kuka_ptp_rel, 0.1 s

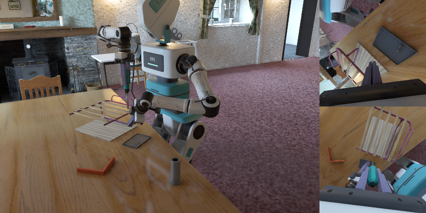R joints 121 4 -90 87 -60 93 -35, 364 55 1079, 0 0 -100, -87 -50 0, 28. L joints 39 57 -51 118 -86 63 20, 380 97 853, 0 -68 -73, 42 66 -62, 2. Torso joints 329. Base. Camera 1086 1335 1477, -56 -76 -35, -80 60 -2

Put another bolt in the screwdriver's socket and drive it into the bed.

R: GRIP(0.0)
L: PTP_REL {A1 -2.51, A2 0.48, A3 1.56, A4 -0.64, A5 3.57, A6 -1.96, A7 -9.78}
L: GRIP(0.0)
